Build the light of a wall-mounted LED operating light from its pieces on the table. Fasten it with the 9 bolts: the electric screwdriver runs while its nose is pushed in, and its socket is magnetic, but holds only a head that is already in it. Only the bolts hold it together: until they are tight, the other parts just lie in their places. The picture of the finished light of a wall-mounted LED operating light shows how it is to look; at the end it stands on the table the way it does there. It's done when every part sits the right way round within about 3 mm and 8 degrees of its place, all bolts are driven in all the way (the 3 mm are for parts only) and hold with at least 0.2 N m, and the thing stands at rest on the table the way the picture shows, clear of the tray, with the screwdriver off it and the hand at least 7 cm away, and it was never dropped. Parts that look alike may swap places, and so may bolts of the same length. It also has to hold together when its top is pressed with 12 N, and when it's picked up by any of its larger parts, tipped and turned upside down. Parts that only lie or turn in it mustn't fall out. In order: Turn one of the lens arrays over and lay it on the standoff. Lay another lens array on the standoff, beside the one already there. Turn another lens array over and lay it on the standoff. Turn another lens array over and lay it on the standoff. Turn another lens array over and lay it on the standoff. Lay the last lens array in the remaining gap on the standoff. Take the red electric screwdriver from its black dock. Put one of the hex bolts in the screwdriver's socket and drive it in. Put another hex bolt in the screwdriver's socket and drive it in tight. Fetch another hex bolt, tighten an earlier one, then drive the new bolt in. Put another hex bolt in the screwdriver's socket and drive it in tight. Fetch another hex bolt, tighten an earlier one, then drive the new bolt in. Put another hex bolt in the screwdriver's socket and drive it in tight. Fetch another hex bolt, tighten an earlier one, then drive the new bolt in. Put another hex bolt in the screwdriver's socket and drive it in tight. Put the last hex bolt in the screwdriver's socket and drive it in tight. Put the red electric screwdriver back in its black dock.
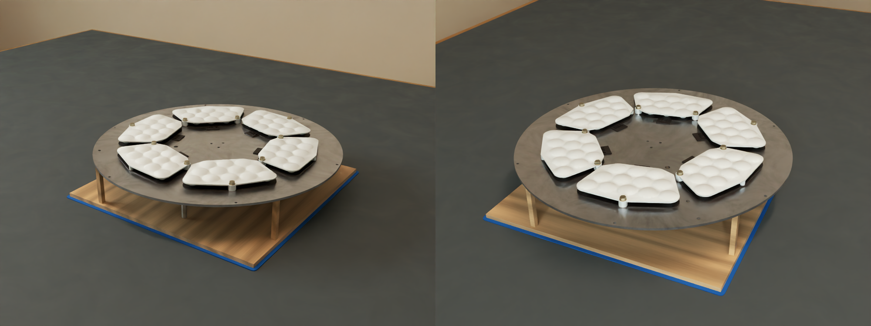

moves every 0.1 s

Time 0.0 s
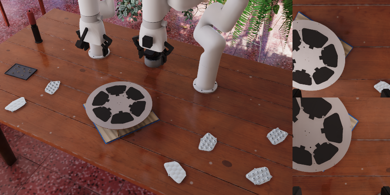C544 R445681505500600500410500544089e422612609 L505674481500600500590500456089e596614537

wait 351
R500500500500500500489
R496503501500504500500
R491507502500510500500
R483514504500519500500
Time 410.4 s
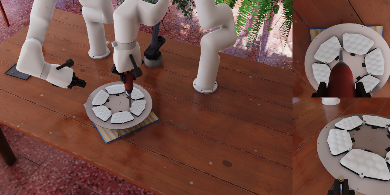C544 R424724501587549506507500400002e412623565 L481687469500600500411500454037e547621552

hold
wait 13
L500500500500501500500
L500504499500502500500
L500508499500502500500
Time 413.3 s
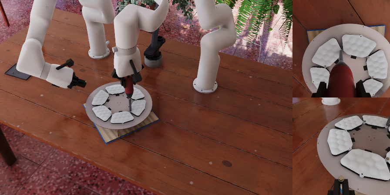C544 R424724501587549506507500400002e412623565 L481693468500600500410500456037e546621552

L500500500
L500500500
hold
L500500500
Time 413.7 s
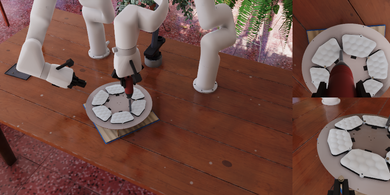C544 R424724501587549506507500400002e412623565 L481693468500600500410500456037e546621552

hold
hold
hold
hold
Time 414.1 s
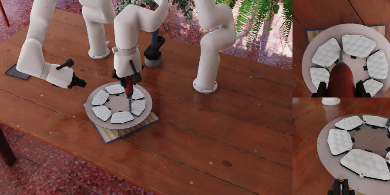C544 R424724501587549506507500400002e412623565 L481693468500600500410500456037e546621552

hold
hold
hold
hold
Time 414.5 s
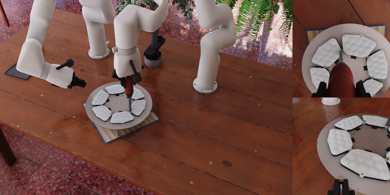C544 R424724501587549506507500400002e412623565 L481693468500600500410500456037e546621552

hold
hold
hold
L500501500
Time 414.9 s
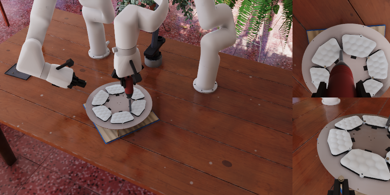C544 R424724501587549506507500400002e412623565 L481693468500600500410500456037e546621552

L500502500
L500503500
L500505500
L500505500
